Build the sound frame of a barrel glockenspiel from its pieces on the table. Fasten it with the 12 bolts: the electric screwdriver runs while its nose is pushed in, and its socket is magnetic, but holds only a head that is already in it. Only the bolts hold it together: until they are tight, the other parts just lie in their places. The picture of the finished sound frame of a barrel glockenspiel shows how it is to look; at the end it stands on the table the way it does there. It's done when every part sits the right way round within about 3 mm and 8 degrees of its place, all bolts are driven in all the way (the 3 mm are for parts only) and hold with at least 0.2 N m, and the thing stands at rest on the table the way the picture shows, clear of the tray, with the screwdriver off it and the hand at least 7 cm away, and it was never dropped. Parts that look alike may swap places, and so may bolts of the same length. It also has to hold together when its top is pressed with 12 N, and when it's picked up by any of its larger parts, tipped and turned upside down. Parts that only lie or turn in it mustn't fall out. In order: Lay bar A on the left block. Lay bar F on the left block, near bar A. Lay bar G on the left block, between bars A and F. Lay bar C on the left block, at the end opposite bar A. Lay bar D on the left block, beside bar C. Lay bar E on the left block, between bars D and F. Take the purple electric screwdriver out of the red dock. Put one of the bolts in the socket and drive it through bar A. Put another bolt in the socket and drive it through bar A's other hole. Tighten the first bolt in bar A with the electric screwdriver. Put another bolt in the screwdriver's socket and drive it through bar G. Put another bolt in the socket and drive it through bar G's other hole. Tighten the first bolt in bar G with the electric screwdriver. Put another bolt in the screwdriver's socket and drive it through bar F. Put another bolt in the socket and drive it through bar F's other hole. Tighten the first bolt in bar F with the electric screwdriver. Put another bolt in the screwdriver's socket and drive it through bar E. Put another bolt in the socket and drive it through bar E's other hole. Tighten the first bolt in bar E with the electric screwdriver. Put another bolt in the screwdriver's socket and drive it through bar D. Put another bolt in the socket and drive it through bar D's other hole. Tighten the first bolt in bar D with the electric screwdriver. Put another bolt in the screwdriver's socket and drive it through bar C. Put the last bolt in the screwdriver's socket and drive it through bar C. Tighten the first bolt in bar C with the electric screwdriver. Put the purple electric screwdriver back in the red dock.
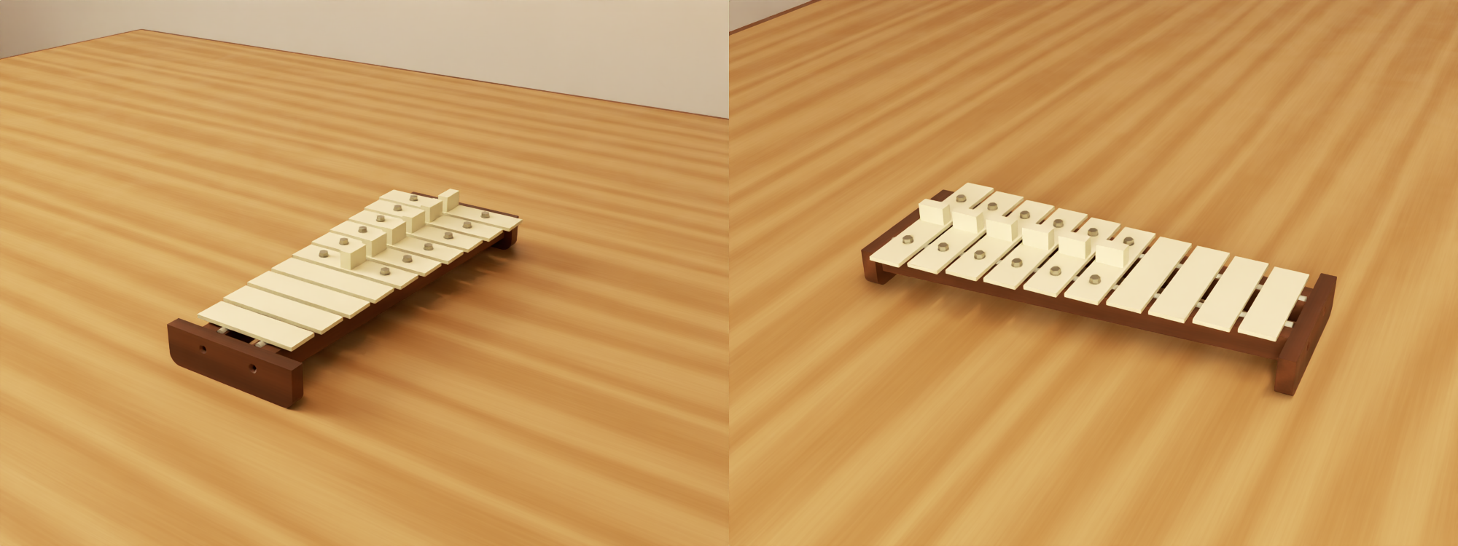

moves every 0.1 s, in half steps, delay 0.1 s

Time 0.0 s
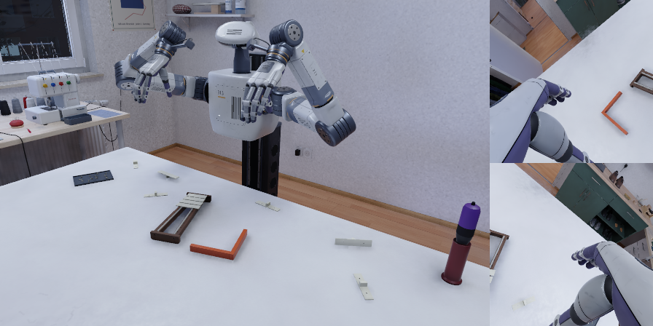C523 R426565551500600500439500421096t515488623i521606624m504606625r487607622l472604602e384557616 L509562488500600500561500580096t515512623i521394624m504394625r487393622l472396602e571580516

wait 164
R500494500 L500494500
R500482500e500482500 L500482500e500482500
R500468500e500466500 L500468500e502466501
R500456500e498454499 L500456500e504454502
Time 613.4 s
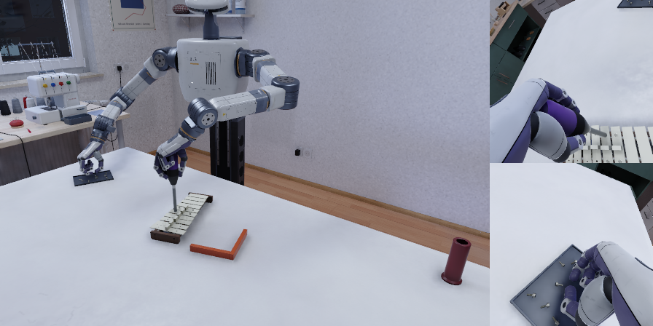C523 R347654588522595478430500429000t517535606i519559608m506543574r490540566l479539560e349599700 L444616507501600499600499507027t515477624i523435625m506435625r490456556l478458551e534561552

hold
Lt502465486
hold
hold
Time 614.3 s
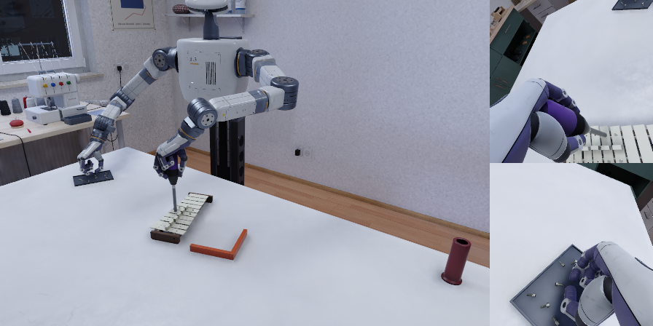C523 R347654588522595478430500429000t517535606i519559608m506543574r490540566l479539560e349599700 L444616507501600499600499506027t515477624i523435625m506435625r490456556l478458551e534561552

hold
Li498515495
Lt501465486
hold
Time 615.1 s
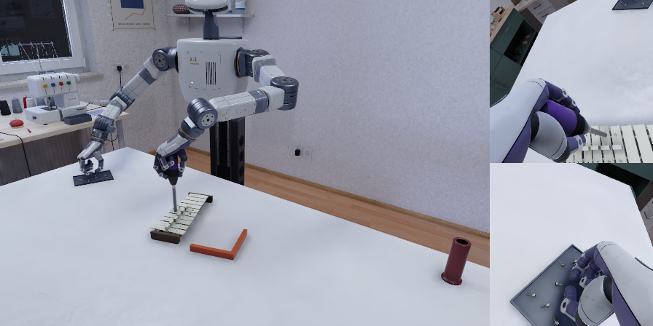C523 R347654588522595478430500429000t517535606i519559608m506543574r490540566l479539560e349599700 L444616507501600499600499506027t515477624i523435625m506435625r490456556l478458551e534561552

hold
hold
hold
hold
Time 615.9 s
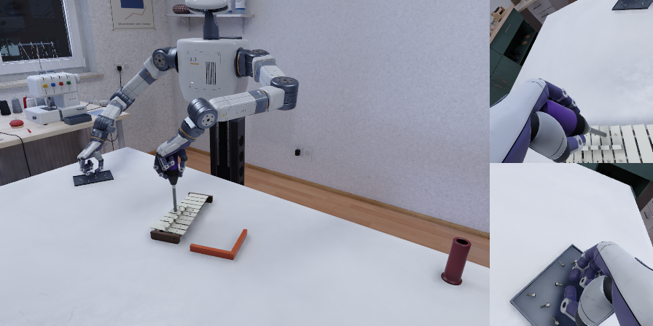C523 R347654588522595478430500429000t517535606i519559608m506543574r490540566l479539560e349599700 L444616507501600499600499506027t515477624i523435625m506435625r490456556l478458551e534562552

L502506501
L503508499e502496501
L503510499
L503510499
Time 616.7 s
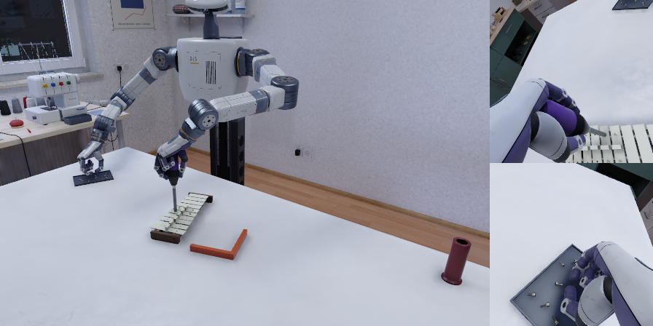C523 R347654589522595478430500429000t517535606i519559608m506543574r490540566l479539560e349598700 L444617507501600499600499506027t515477624i523435625m506435625r490456556l478458551e534561552

hold
hold
L502510501
Lm500513495
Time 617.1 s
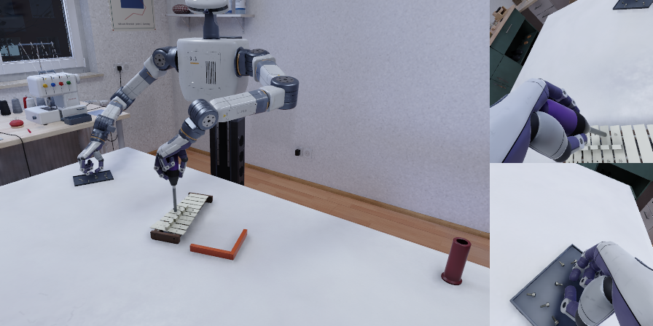C523 R347654589522595478430500429000t517535606i519559608m506543574r490540566l479539560e349598700 L444617507501600499600499507027t517477624i523435625m506436625r490456556l478458551e534561552

L501508503
L500508500500502500500
hold
hold
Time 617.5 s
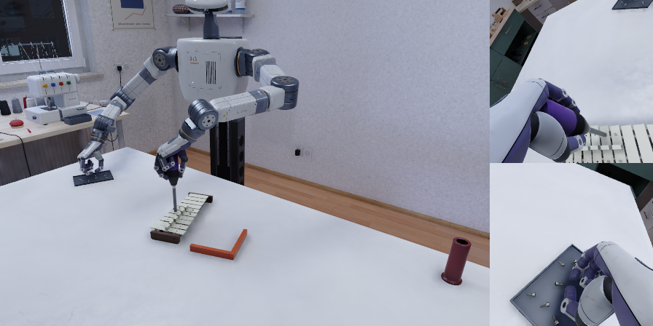C523 R347654589522595478430500429000t517535606i519559608m506543574r490540566l479539560e349598700 L444617507501600499600500506027t515477624i523435625m506435625r490456556l478458551e534561552

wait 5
Lt500465486
L500506500500498500500
L500502500500494500500
L502500501500492500500
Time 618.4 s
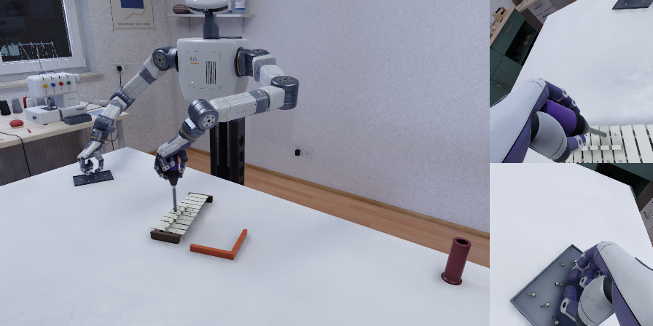C523 R347654589522595478430500429000t517535606i519559608m506543574r490540566l479539560e349598700 L444617507501600499600499508027t514477624i523435625m506435625r490456556l478458551e535561552

L503498499500490500500i498514496
L501498498500498500500
L500498500500512500500
L500498500500510500500i498515495
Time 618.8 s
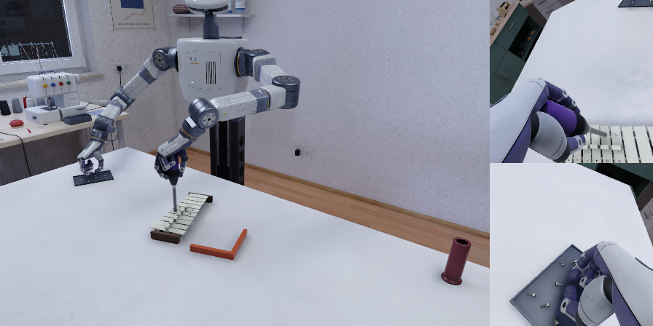C523 R347654588522595478430500429000t517535606i519559608m506543574r490540566l479539560e349598700 L444617507501600499600499508027t514477624i523435625m506435625r490456556l478458551e535561552

L500496500500494500500
L500496500500494500500
L502496501500510500500
L499494502500508500500t501465487
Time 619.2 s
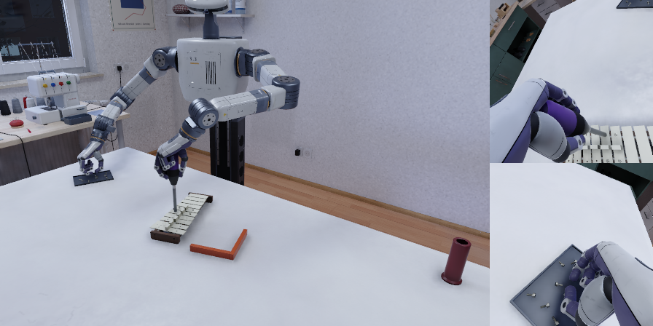C523 R347654588522595478430500429000t517535606i519559608m506543574r490540566l479539560e349598700 L444616507501600499600499506027t514477624i524435625m506435625r490456556l478458551e535561552

L500494500498490499500
L500492500498492499500i498514495
L500492500500510500500
L500494500500510500500
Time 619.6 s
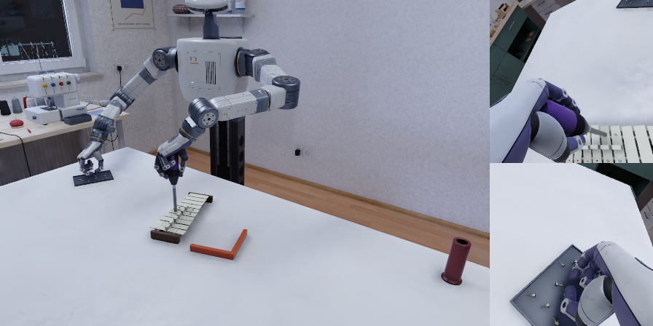C523 R347654588522595478430500429000t517535606i519559608m506543574r490540566l479539560e349598700 L444616507501600499600499506027t514477624i524435625m506435626r490456556l478458551e535561552

L500494500500494500500
hold
L501490503498502499500e499490497
L498496504498508499500
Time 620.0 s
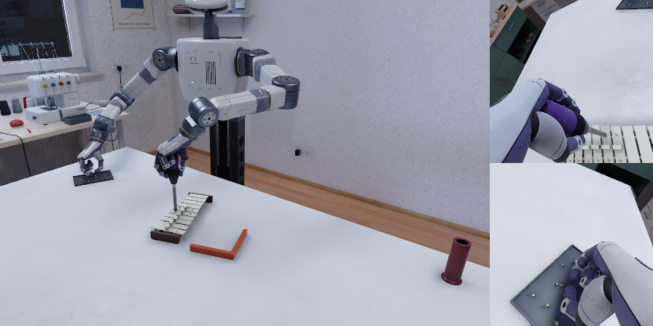C523 R347654588522595478430500429000t517535606i519559608m506543574r490540566l479539560e349598700 L444615507501600499600499507027t514477624i524435625m506435626r490456556l478458551e535560552

L497498501500504500500
L500500500
hold
hold
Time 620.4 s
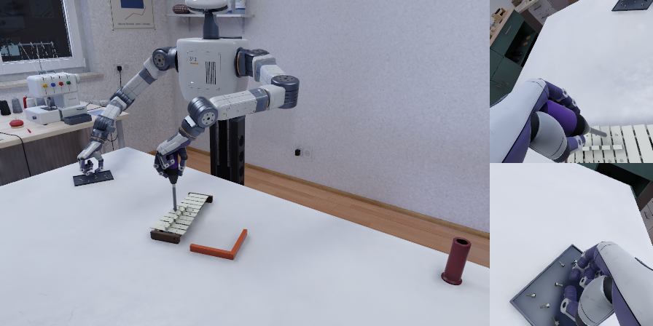C523 R347654588522595478430500429000t517535606i519559608m506543574r490540566l479539560e349598700 L444615507501600499600499505027t514477624i524435625m506435626r490456556l478458551e535560552

Lt502465487
Lm499514494
L500494500500496500500
L502490501500492500500
L503486499500484500500
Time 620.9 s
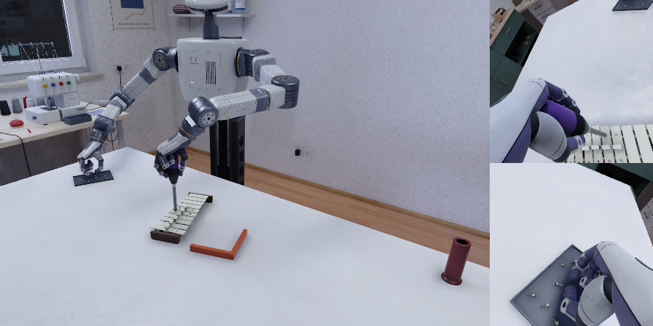C523 R347654588522595478430500429000t517535606i519559608m506543574r490540566l479539560e349598700 L444615507501600499600499507027t514477624i524435625m506435625r490456556l478458551e535560552

L504484500500478500500
L508484497500472500500
L511486496500468500500
L513488495500466500500e521478503
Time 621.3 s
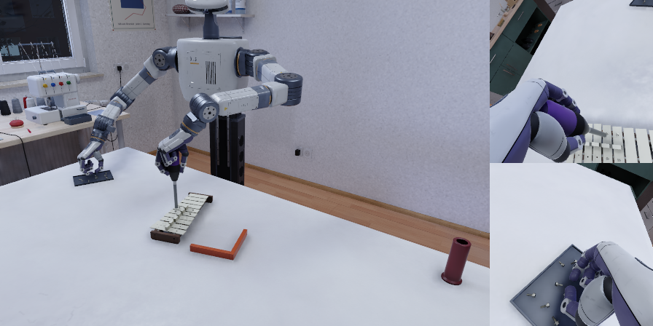C523 R347654588522595478430500429000t517535606i519559608m506543574r490540566l479539560e349598700 L445612507501600499597499525027t514477624i524435625m506435625r490456556l478458551e539557553

L516488494500464500500
L516490494500464500500
L518492495500464500500
L518494493500464500500
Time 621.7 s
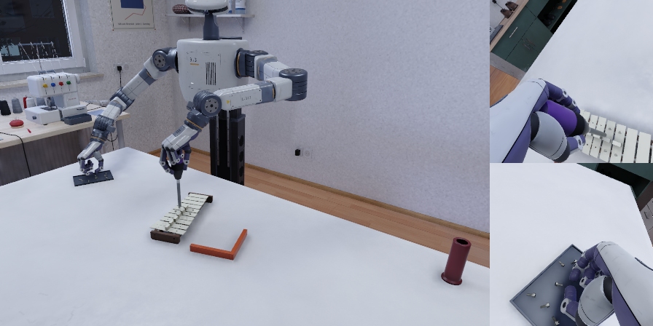C523 R347654588522595478430500429000t517535606i519559608m506543574r490540566l479539560e349599700 L449611505501600500587499550027t514477624i524435625m506435625r490456556l478458551e543553554

L518496493500464500500
L518498495500464500500
L517498496500466500500
L515498496500466500500
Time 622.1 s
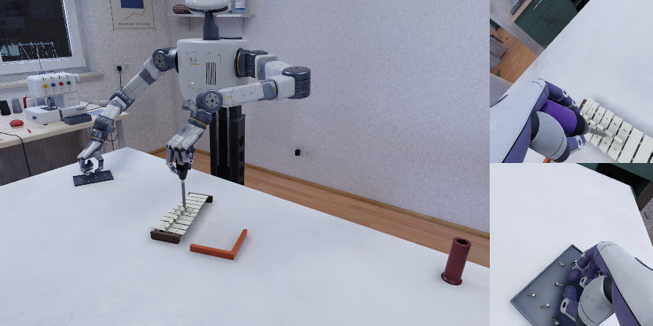C523 R347654588522595478430500429000t517535606i519559608m506543574r490540566l479539560e349599700 L453610504501600500571499571027t514477624i524435625m506435625r490456556l478458551e545553554

L515500496500464500500e500494500
L513502495500466500500
L511502496500472500500
L507504499500476500500
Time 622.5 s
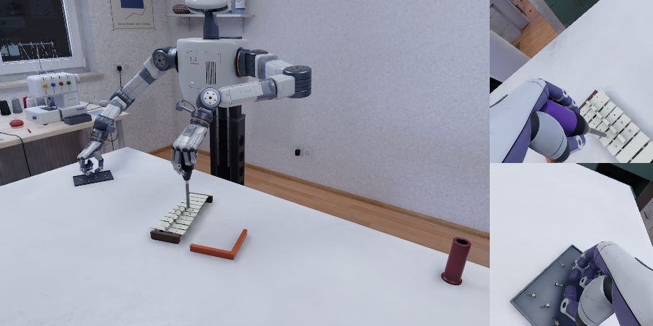C523 R347654588522595478430500429000t517535606i519559608m506543574r490540566l479539560e349598700 L456611503500600500551500586027t514477624i524435625m506435625r490456556l478458551e545552554

L503500499500482500500
L500500500500486500500
L501500498500490500500
hold
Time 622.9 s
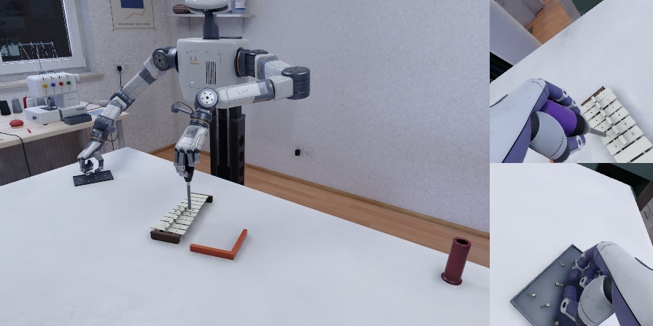C523 R347654588522595478430500429000t517535606i519559608m506543574r490540566l479539560e349598700 L456612502500600500539500592027t514477624i524435625m506435625r490456556l478458551e544553554

L500496500501498498500
hold
hold
hold
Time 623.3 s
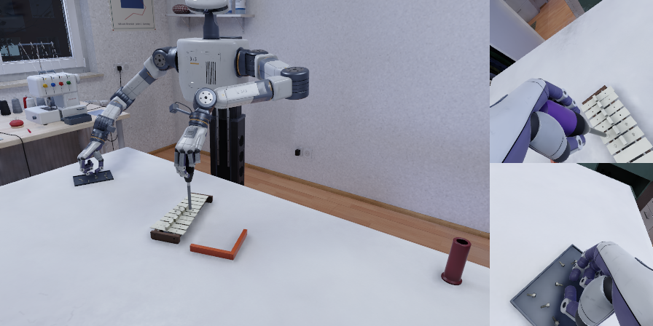C523 R347654588522595478430500429000t517535606i519559608m506543574r490540566l479539560e349598700 L457612502501600501537499593027t514477624i524435625m506435625r490456556l478458551e543553554

Lt503465486
hold
hold
hold
Li498515495
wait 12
Lm500514494
hold
hold
hold
hold
hold
Li497515495
L499500502
L498504504
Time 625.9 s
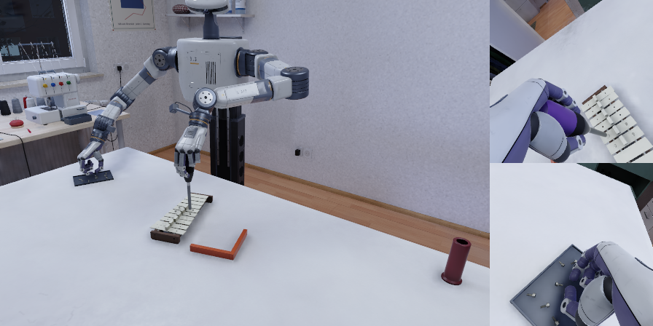C523 R347654588522595478430500429000t517535606i519559608m506543574r490540566l479539560e349598700 L457612502501600501537499593027t514477624i524435625m506435625r490456556l478458551e543553554

L498508504
L498508504
L499508502
L497508501
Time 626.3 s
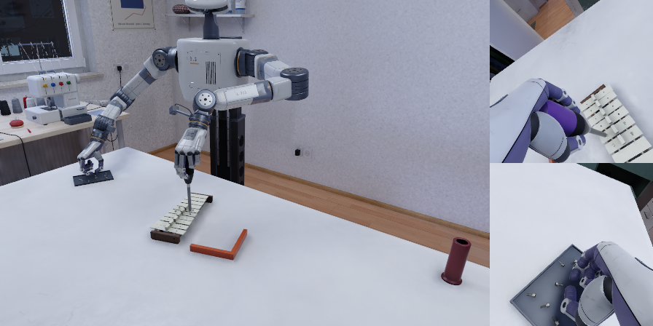C523 R347654588522595478430500429000t517535606i519559608m506543574r490540566l479539560e349598700 L456614503501600501538499593027t514477624i524435625m506435625r490456556l478458551e543554554

L497508501
L499506502
L501504503
hold
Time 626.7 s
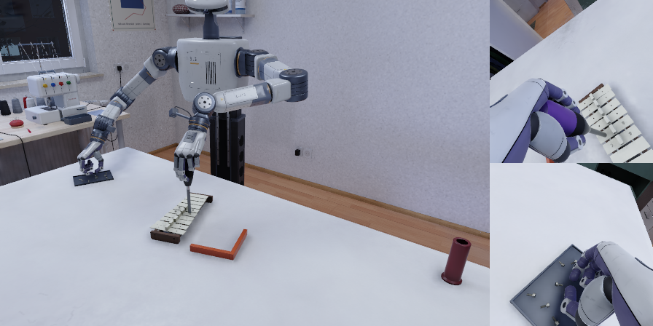C523 R347654588522595478430500429000t517535606i519559608m506543574r490540566l479539560e349598700 L456616503501600501538499593027t514477624i524435625m506435625r490456556l478458551e543555554

hold
Lt503465487
hold
hold
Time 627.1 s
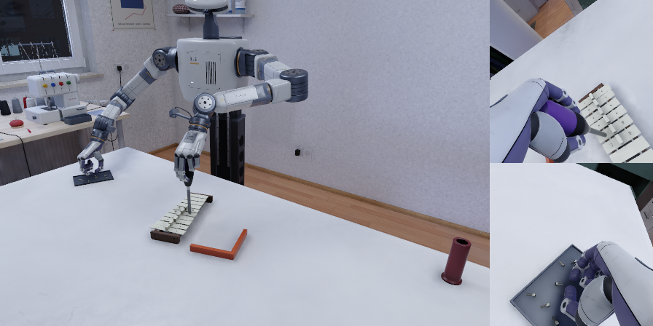C523 R347654588522595478430500429000t517535606i519559608m506543574r490540566l479539560e349598700 L456616503501600501538499593027t515477624i524435625m506435625r490456556l478458551e543555554

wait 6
L500500500
hold
L501500498500504500500
L501500498499512502500
L501500498499520502500
L501500498500528500500e510492502
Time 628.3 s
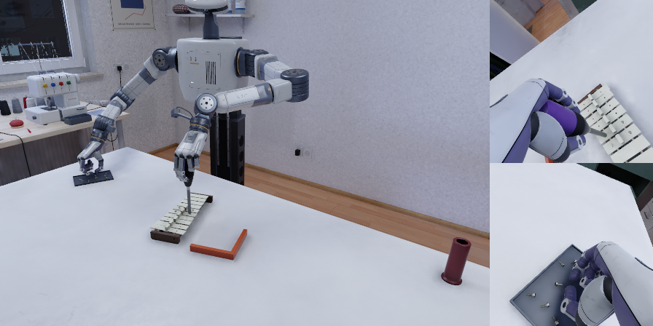C523 R347654588522595478430500429000t517535606i519559608m506543574r490540566l479539560e349598700 L456616503500600500545499589027t515477624i524435625m506435625r490456556l478458551e544555554

L501500498500534500500
L500500500500536500500
L500500500500536500500
L500500500500536500500
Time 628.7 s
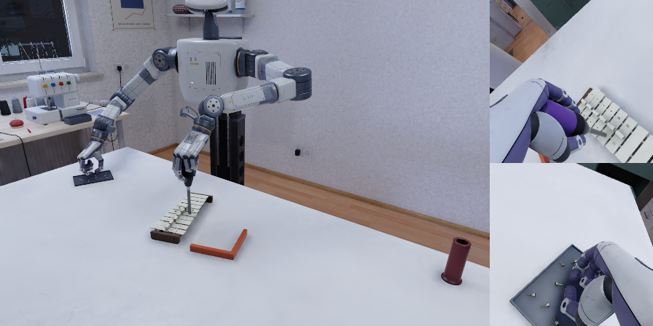C523 R347654589522595478430500429000t517535606i519559608m506543574r490540566l479539560e349599700 L456616503501600500567499575027t515477624i524435625m506435625r490456556l478458551e546554555

L500500500500536500500
L500500500500538500500
L500498500500538500500e498498499
L500498500500536500500
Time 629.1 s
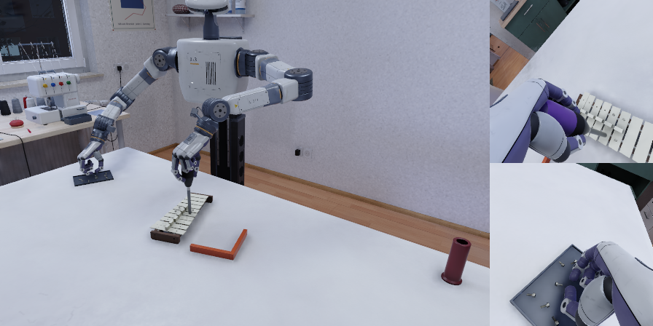C523 R347654588522595478430500429000t517535606i519559608m506543574r490540566l479539560e349598700 L456616503501600500584499554027t515477624i524435625m506435625r490456556l478458551e547554555

L498498499500538500500
L499498502500538500500
L499496502499536502500
L499494502499534502500
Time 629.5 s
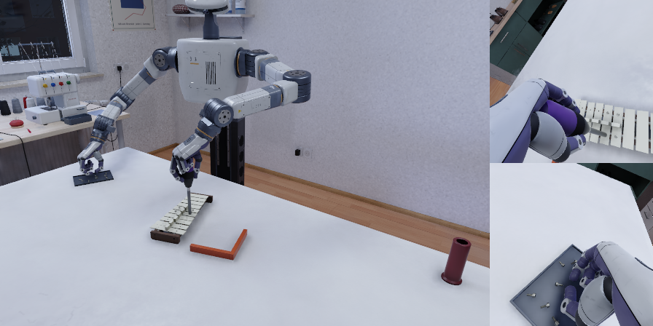C523 R347654588522595478430500429000t517535606i519559608m506543574r490540566l479539560e349598700 L456616503501600500596499529027t515477624i524435625m506435625r490456556l478458551e545557555

L499494502498532499500
L497496501498528499500
L497496501500520500500
L499496502500514500500
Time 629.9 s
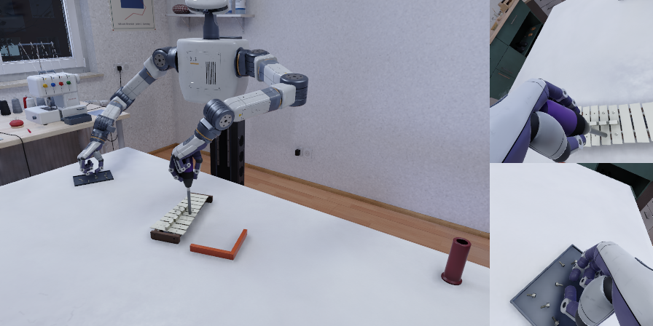C523 R347654588522595478430500429000t517535606i519559608m506543574r490540566l479539560e349598700 L456616503501600500600499509027t515478624i524435625m506435625r490456556l478458551e542559554

hold
L500496500
hold
hold
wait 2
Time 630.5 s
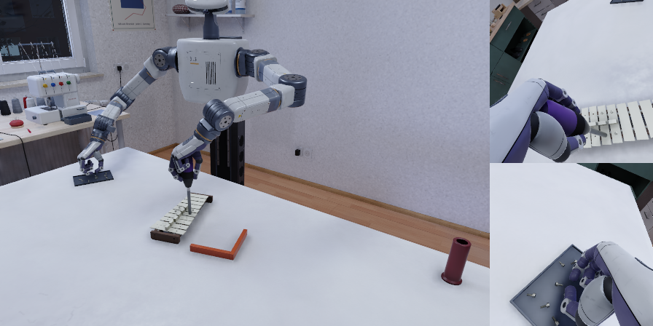C523 R347654588522595478430500429000t517535606i519559608m506543574r490540566l479539560e349598700 L456616503501600500600499506027t515477624i524435625m506435625r490456556l478458551e541559554

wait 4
L499496502500502500500
hold
hold
L502496501
hold
Lt502465486
hold
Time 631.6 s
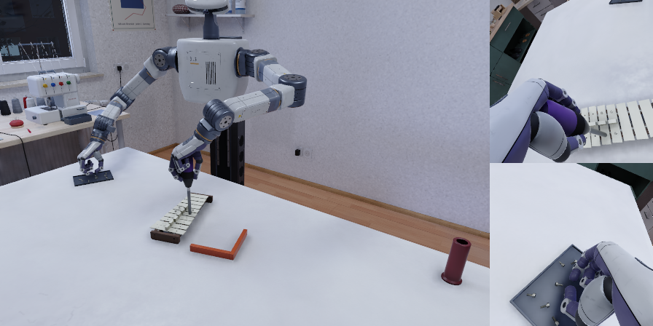C523 R347654588522595478430500429000t517535606i519559608m506543574r490540566l479539560e349598700 L456616503501600500600499505027t515477624i524435625m506435625r490456556l478458551e541559554

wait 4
Lt501465487
L500498500
L500502500e500494500
L500504500
L502508501
L502510501
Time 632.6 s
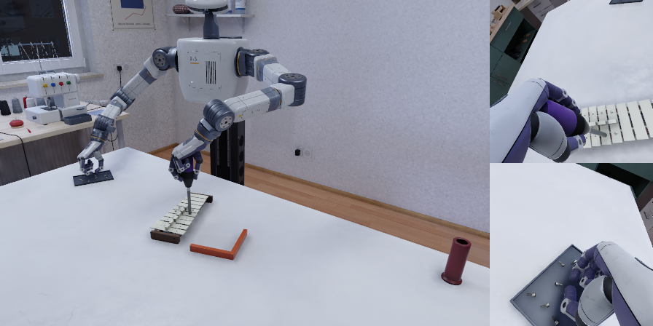C523 R347654589522595478430500429000t517535606i519559608m506543574r490540566l479539560e349598700 L456617503501600500600499505027t515477624i524435625m506435625r490456556l478458551e541559554

L502512501
hold
L502510501
hold
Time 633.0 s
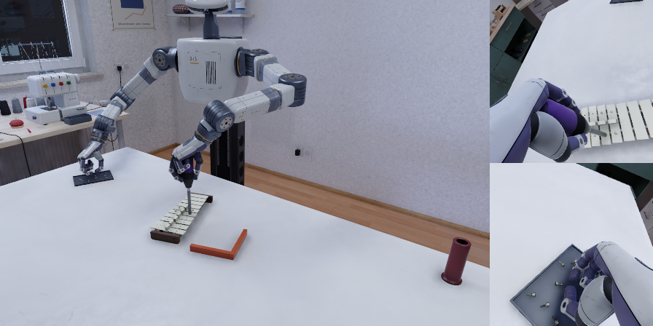C523 R347654589522595478430500429000t517535606i519559608m506543574r490540566l479539560e349598700 L456617503501600499600499506027t519477624i523435625m505437625r490456556l478458551e541559554

L501510503t496465486m501512495
hold
L502512501
hold
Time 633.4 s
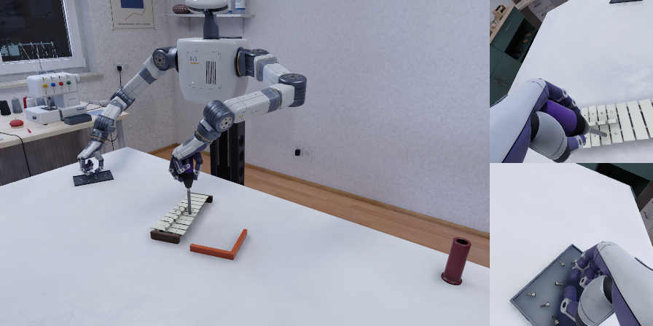C523 R347654589522595478430500429000t517535606i519559608m506543574r490540566l479539560e349598700 L456617503501600499600499506027t515477624i524435625m507435625r490456556l478458551e541559554

hold
L502510501
hold
Lt501465487
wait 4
L502508501500498500500
L502504501500494500500
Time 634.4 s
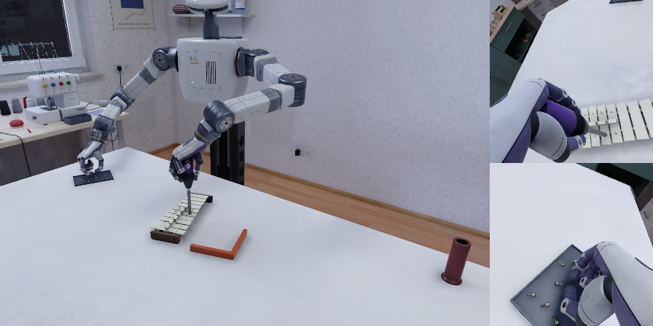C523 R347654589522595478430500429000t517535606i519559608m506543574r490540566l479539560e349598700 L456617503501600499600499506027t515478624i524435625m507435625r490456556l478458551e541559554

L502500501501492498500
L502500501501490498500
L502500501500498500500
L502498501500512500500
